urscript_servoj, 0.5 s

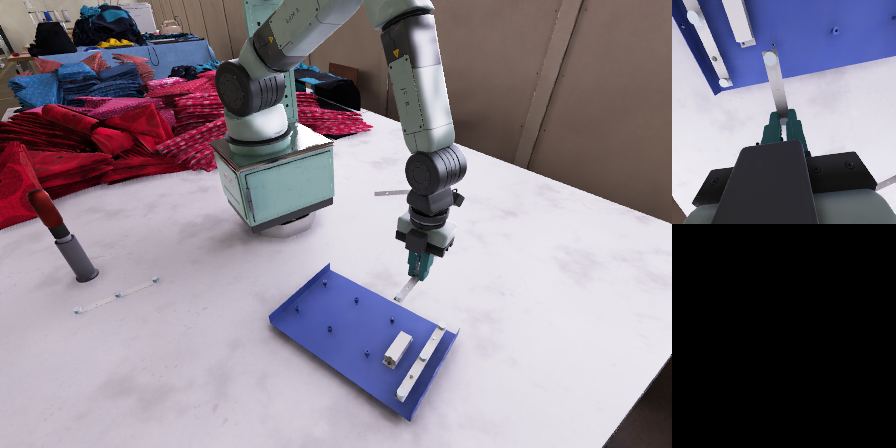R joints -22 50 -9 107 16 25 74, 452 90 88, 0 -1 -100, -95 -31 0, 12. Camera 772 -309 553, -69 44 -58, 56 83 -3
servoj([-0.3833, 0.8642, -0.1585, 1.8619, 0.2721, 0.4392, 1.2927])
rq_move(224)

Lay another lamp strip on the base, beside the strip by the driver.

servoj([-0.1359, 0.9201, -0.1369, 1.7858, 0.2349, 0.4535, 1.0955])
rq_move(245)
